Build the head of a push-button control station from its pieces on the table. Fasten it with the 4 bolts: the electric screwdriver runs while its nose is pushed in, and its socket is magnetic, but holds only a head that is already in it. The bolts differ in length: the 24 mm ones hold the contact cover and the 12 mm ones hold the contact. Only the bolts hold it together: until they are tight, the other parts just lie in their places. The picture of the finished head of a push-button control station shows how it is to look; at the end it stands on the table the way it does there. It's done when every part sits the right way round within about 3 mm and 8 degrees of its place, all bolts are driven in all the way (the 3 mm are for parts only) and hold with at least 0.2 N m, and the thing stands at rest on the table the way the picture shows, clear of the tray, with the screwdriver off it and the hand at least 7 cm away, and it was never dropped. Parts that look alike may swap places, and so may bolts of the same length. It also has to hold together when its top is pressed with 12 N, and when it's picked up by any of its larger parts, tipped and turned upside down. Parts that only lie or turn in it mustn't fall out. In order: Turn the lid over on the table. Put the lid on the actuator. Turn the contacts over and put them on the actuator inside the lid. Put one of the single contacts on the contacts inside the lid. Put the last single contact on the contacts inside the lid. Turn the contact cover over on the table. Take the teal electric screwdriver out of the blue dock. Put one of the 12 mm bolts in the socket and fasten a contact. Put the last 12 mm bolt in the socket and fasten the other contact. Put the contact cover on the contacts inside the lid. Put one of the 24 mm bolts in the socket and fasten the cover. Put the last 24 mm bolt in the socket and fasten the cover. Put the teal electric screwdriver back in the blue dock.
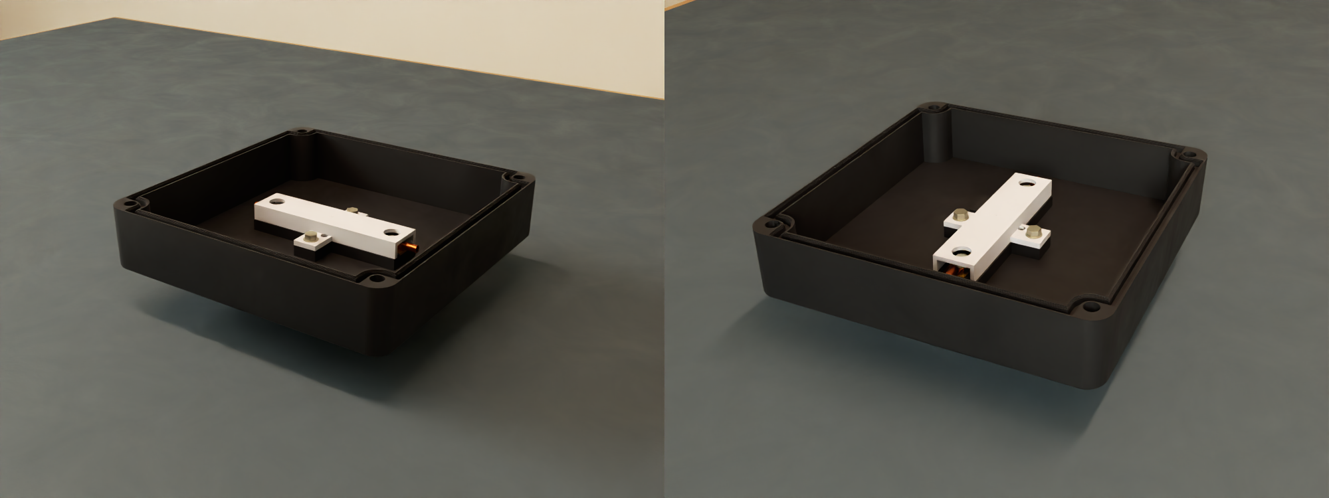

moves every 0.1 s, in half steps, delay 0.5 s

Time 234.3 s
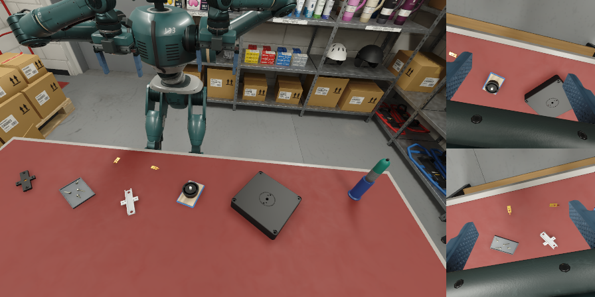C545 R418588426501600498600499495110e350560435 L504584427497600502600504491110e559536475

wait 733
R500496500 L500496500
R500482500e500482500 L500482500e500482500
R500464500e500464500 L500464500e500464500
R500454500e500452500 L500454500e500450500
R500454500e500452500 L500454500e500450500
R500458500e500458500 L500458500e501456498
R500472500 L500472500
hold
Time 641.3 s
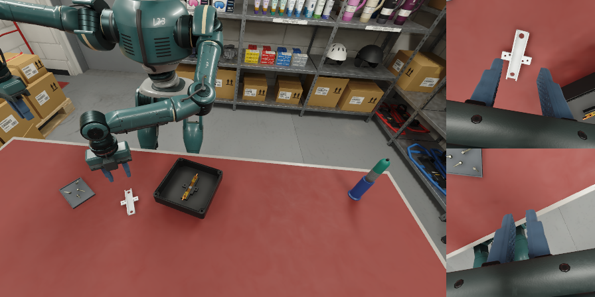C545 R351610385500600503405499532014e309547448 L427644355496600500591504540042e490589392

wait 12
L500506500
L500514500
L499532502
L499548502
L500556500
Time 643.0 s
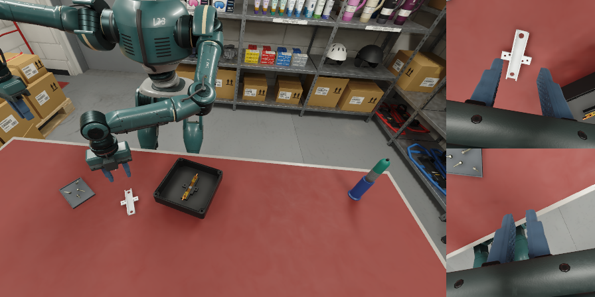C545 R351610385500600503405499532014e309547448 L427644355496600500591504540042e490589392

L498554499
L498542499
L500530500500502500500
L500518500
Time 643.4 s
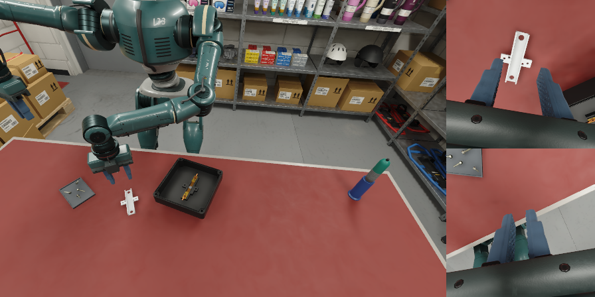C545 R351610385500600503405499532014e309547448 L427648355496600500591504540042e489590392

hold
hold
hold
hold
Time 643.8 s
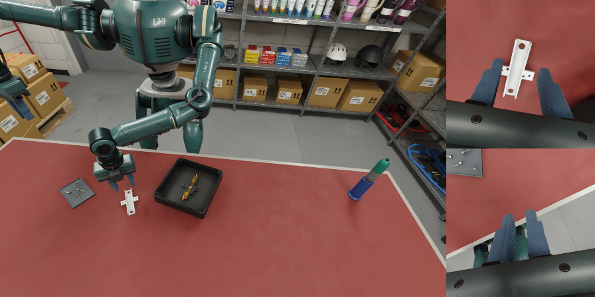C545 R351610385500600503405499532014e309547448 L427659355496600500592504540042e487595394

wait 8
L500500500500500500497
L500508500
L501520498498500499497
L500532500
L498536499
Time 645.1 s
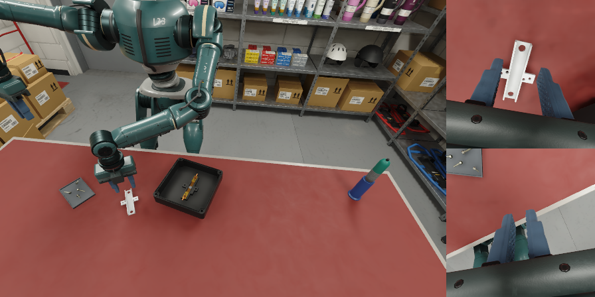C545 R351610385500600503405499532014e309547448 L427660355496600500592504540042e487595394

L498532499
L500526500
L499522502
L497518501
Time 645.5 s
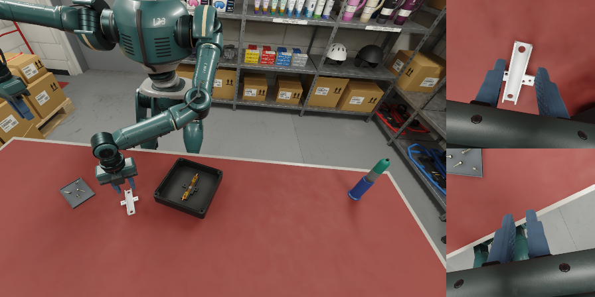C545 R351610385500600503405499532014e309547448 L427664355496600500592504540037e486597395

L498512499
hold
hold
L500498500500500500464
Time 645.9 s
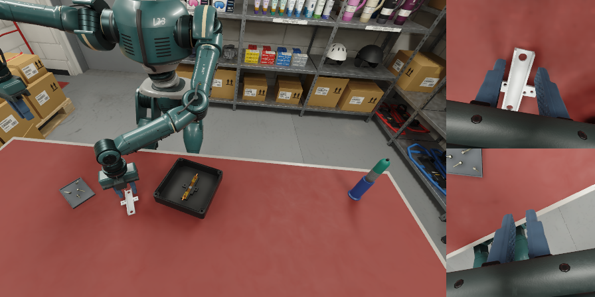C545 R351610385500600503405499532014e309547448 L427670355496600500592504540037e484599396

hold
hold
hold
hold
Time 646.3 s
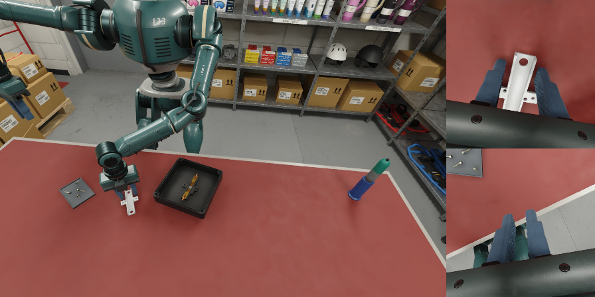C545 R351610385500600503405499532014e309547448 L426671355496600500592504540037e484599397

hold
hold
hold
hold
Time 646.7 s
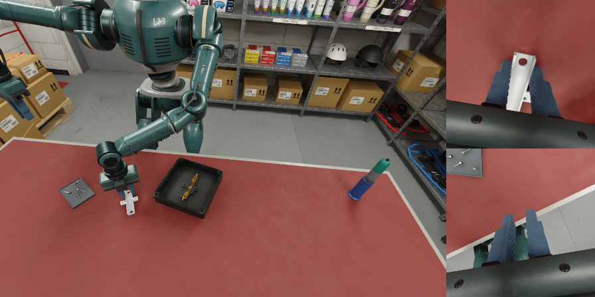C545 R351610385500600503405499532014e309547448 L426671355496600500592504540023e484599397

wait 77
R507500499500504496500 L500492500
R517502496500508491500 L500480500
R534504493502516481500 L502466501500498500500
R553506488503524468505 L502454501501498503500
R569508482505532459500 L505448504503492512500
R582508477506538450511 L508448508506484522500
R587506475510540448500 L513450510509476534500e580516506
R587506475514540447511 L517446512511470546500
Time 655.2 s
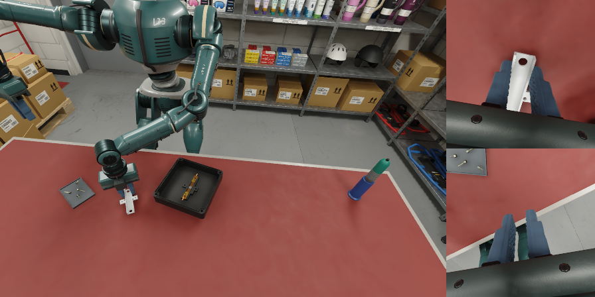C545 R355610384507600503407506537014e309547447 L426667355496600499592504540023e485598396

R587506475519538445500e505520478 L519442512515466550500
R587506475522536444503 L520438513521466553500
R585504476524534445500 L520440513523468553500
R587504477526530446500 L521440511525468552500
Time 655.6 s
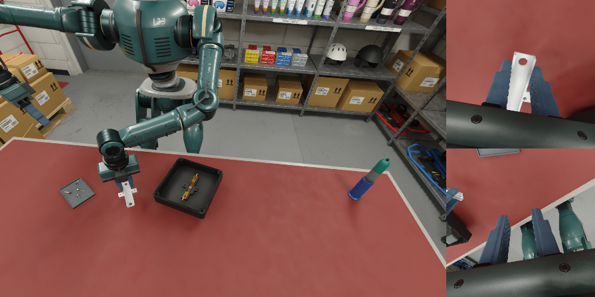C545 R371611379540592501426531560027e309551445 L428657356481598501585516550023e497597395

R585502476528528445500 L524436510528470551500
R585500476531526444500 L525434513532474553500
R581500474534522443500 L524434515534476552500
R581500474535516443500 L522434514535478550500
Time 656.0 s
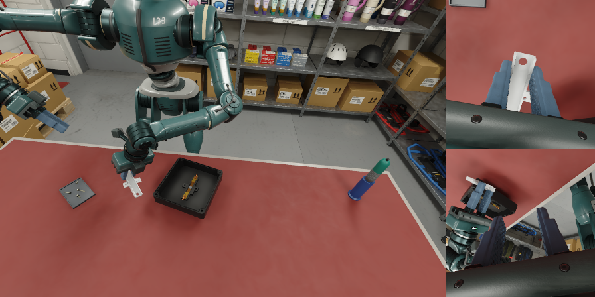C545 R388613374572569500460542582039e311556439 L431644360446584504561536571023e516603402

R576500476536512446500 L526432511537482551500
R570498480533510449500 L529430513539486552500
R561500485526508459500 L530432511539488552500e510536543
R554500491518504473500 L526434509538492549500
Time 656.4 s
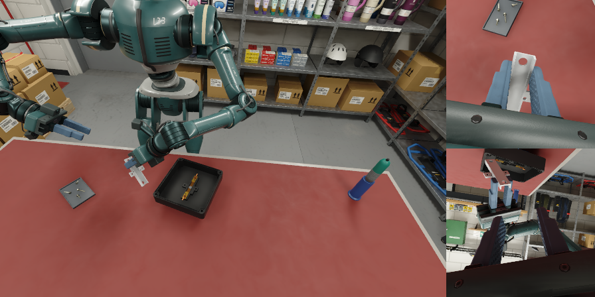C545 R405613369593537496491531595039e315568432 L435630363418557505531535588023e528608412

R544500493508502486500e527522479 L512446507533494540500
R535500495 L493462506525496528500
R520500498 L479478504514498517500
R509500500 L472494503
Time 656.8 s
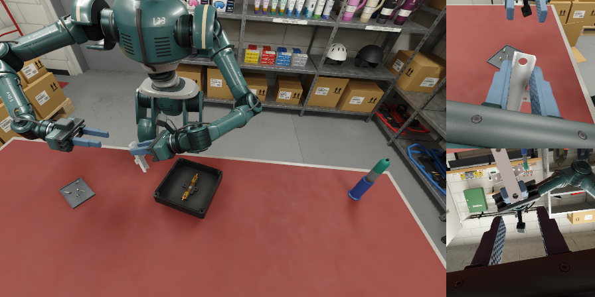C545 R420613365600504494505508600039e322583425 L441615365403523505510517598023e533614421

L480500502
hold
L497500501
hold
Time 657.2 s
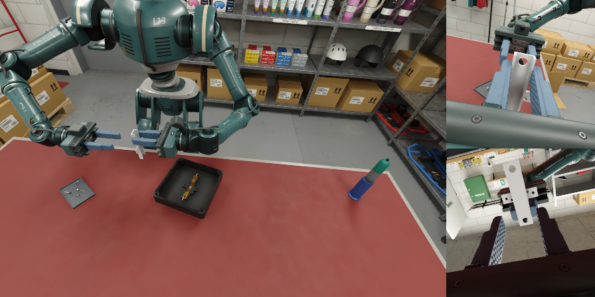C545 R428614364600498493507504600039e327586422 L441605366400500504504500600023e531618425

hold
hold
hold
hold
hold
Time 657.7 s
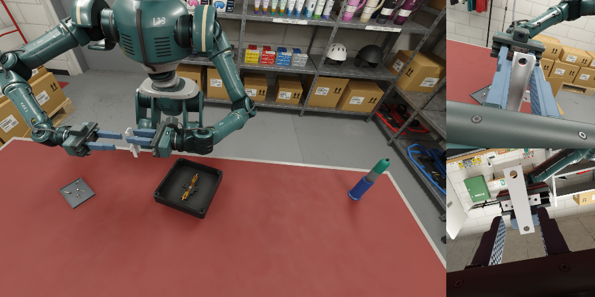C545 R428613364600498493507504600039e327586422 L438605367400499504504500600023e530619424

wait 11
R502500501501500498503
R513502499
R525502498502500501492
R534502497
R536502498501498503500
R533502499
R525500498
